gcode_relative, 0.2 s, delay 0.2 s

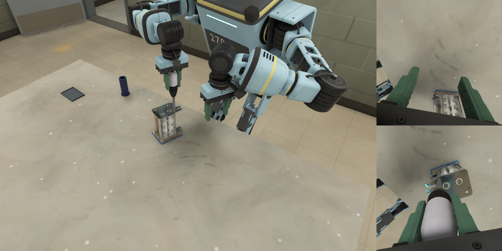R 451 53 279, 0 1 -100, 98 -22 0, 36. L 439 279 272, 0 -1 -100, 97 -24 0, 60. Base. Camera 964 744 853, -48 -56 -67, -76 65 0

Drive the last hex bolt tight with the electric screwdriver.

T1 G91 G1 X1.3 Y0.2 Z3.0 A0.0 B0.0 C0.0 S25.9
